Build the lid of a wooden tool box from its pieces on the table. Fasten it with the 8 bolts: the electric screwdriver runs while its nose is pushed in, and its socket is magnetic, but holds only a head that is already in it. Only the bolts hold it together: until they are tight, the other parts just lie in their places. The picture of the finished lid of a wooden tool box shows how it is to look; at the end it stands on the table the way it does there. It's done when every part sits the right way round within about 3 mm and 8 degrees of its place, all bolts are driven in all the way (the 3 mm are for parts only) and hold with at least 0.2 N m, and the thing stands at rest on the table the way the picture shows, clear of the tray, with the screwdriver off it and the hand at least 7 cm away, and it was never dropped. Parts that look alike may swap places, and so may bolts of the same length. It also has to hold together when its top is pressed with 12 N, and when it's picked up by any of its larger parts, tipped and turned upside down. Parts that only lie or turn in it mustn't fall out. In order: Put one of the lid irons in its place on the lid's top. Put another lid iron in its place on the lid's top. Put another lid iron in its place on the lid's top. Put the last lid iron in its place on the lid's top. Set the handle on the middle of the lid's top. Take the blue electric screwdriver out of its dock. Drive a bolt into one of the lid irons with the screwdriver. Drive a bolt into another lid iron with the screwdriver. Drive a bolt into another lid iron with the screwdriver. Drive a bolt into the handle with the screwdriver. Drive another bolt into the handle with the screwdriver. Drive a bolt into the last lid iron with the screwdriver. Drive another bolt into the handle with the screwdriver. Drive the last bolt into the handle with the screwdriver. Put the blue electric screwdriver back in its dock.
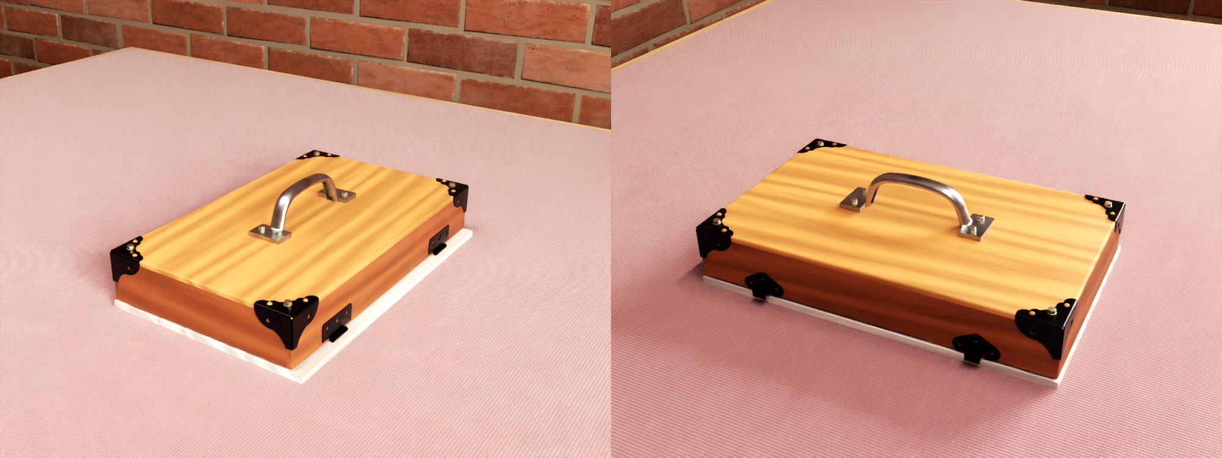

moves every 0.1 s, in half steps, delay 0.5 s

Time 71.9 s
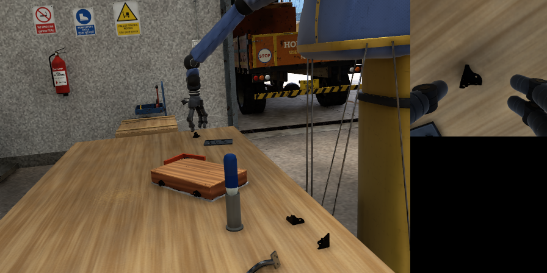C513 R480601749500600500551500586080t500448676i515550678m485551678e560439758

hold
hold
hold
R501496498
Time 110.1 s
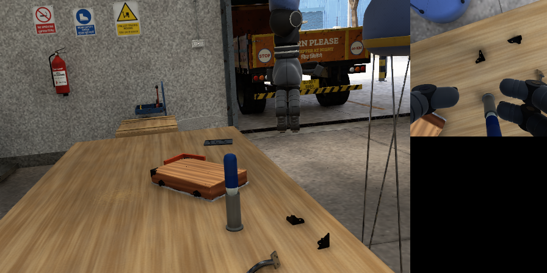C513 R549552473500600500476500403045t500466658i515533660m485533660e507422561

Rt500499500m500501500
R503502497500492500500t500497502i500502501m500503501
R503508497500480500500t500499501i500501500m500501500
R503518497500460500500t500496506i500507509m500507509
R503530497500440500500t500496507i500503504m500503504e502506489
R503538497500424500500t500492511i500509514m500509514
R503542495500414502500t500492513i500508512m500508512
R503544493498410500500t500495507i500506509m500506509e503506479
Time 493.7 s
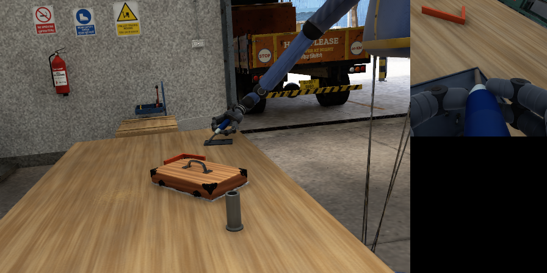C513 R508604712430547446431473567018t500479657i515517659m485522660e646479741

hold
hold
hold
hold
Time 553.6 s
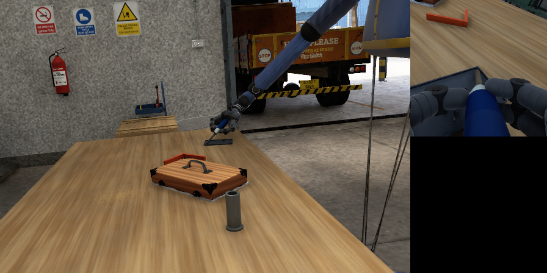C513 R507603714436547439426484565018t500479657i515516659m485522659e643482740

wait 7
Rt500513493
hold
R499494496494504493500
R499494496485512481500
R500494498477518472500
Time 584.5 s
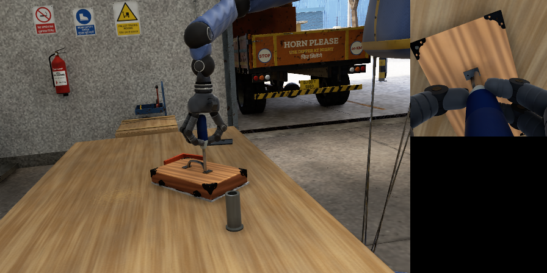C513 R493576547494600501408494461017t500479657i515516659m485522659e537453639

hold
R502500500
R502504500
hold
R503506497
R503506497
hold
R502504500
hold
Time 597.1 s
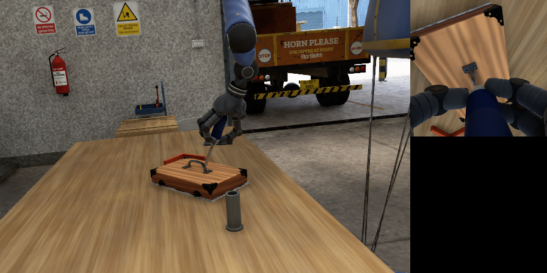C513 R502573542458589520415469457018t500479657i515516659m485522659e533442617

R511474582491516496500e519484598
R509474582491518496500
R511478582491516496500
R509480584493516496500e529488598
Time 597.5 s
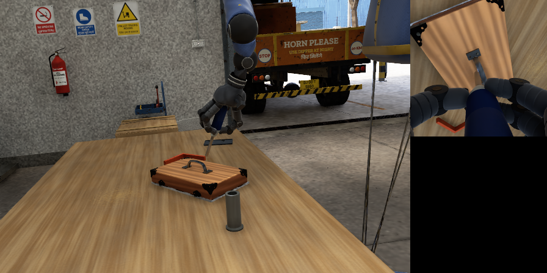C513 R503566550459589519413469461018t500479657i515516659m485522659e533432625

R511488584493518496500
R511492584493518497500e536496594
R512496588493516496500
R508492586491516496500e547498596
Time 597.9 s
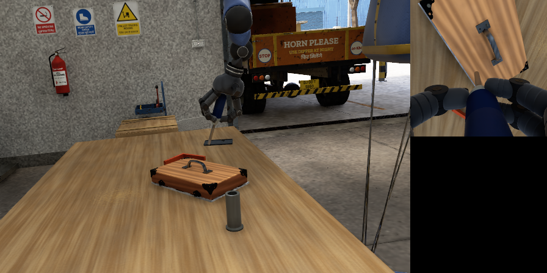C513 R505560568463591517409468474018t500479657i515516659m485522659e537427646

R510498588491516496500e554516600
R510494586493516497500
R508494586493518497500
R509500584493518497500
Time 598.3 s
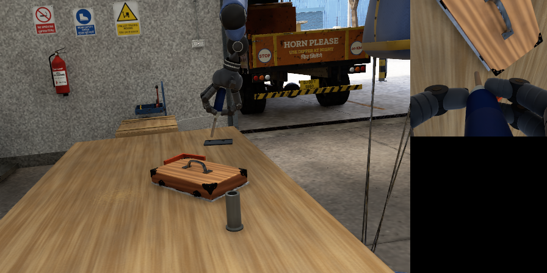C513 R507558587467593516406469487018t500479657i515516659m485522659e544425666

R512504586493518496500
R511504584493516496500e560508574
R509504584493516497500
R510504586495518497500e560506566
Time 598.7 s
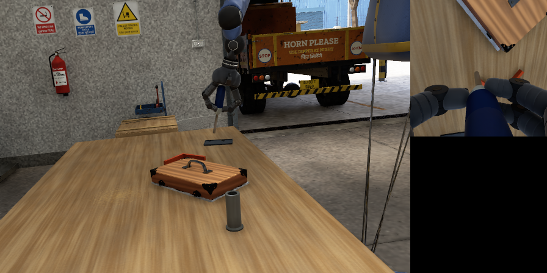C513 R508558606471595514404471501018t500479657i515516659m485522659e554426687

R512506586495518495500
R509506584495518497500e560506556
R512510586495518497500
R510506586493516497500
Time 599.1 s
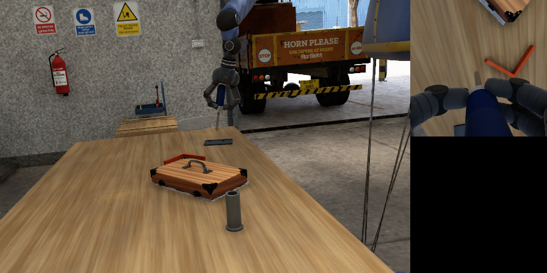C513 R510559625476596512404474515018t500479657i515516659m485522659e567428704

R512512586493516497500e560510546
R509510584495518497500
R509512584495518495500
R509512584495518495500e546508530
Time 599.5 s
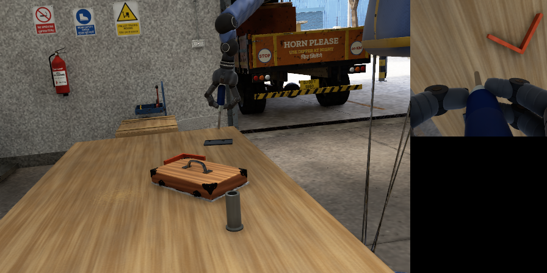C513 R512562644480597511407478529018t500479657i515516659m485522659e580429717

R511518584497518497500
R511516582497518497500
R507514583497518497500e536510521
R509522582497516495500
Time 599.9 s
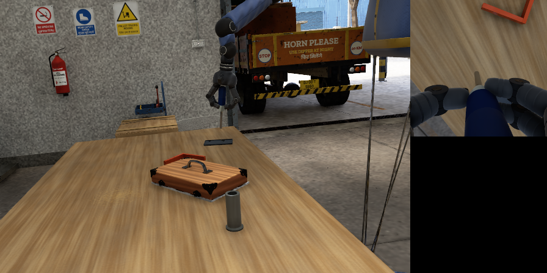C513 R514565663484598508411482541018t500479657i515516659m485522659e592431727

R511526582497516495500e525514513
R509530576497516497500
R508530572498516499500
R510532559500510498500e509518504
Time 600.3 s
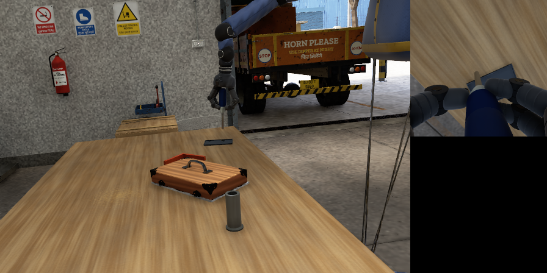C513 R516569682488599507417487554018t500479657i515516659m485522659e603433734

R506524546500506500500
R502516528
R506510515500502500500m500482491
hold
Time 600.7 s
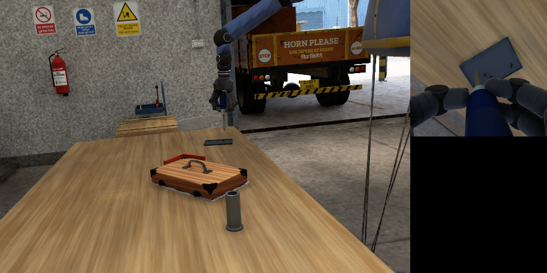C513 R517575700493600504423492564017t500479657i515516659m485522659e608435737

R502496500
hold
hold
hold
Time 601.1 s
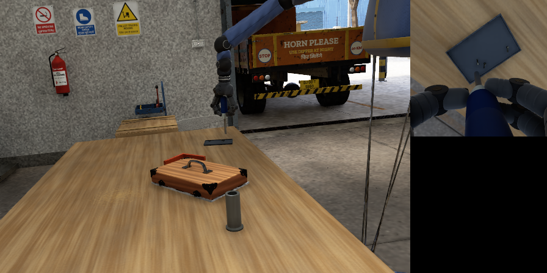C513 R519583710494600504427493568017t500479657i515516659m485522659e611438738

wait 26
R501496498
R499502494
R493508489
R490516484
R485520481
R491516486
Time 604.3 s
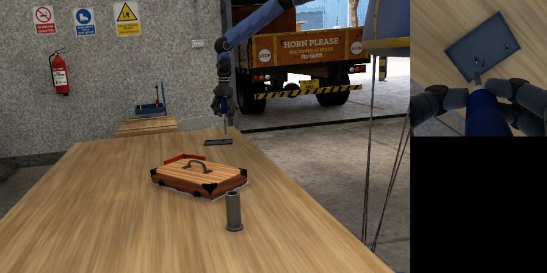C513 R519583711494600504427493568017t500479657i515516659m485522659e611439738

R496508493
R501504496
R501502496
hold
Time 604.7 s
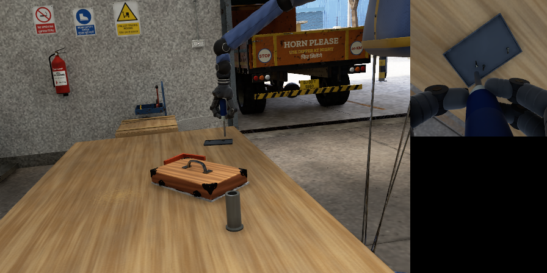C513 R517586710495600504427494568017t500479657i515516659m485522659e608441736

R499496496
R490496494
R484496491
R481496490
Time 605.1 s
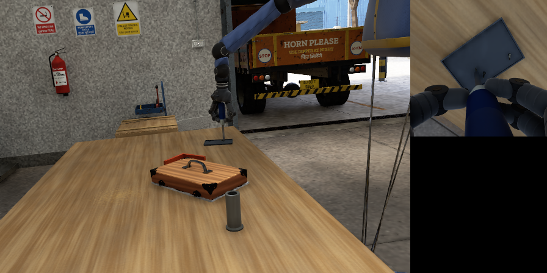C513 R515590708495600504427494569017t500479657i515516659m485522659e606443735

R481496488
R479496488e474504484
R479496488
R479496488
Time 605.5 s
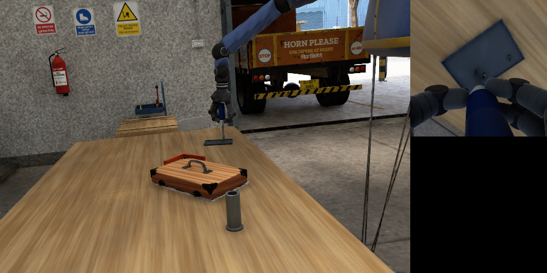C513 R515590708494600504427493568017t500479657i515516659m485522659e605443734

R481496488
R481496490
R481496490
R481496488
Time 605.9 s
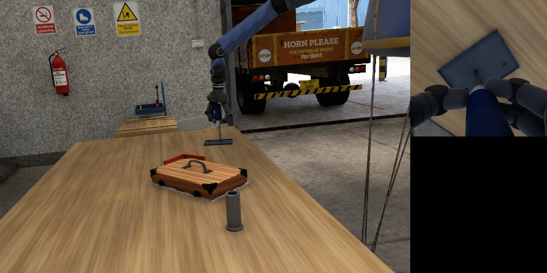C513 R510590706495600504427494568017t500479657i515516659m485522659e600444732

R479496488
R479496488
R481496488e473504482
R481496490
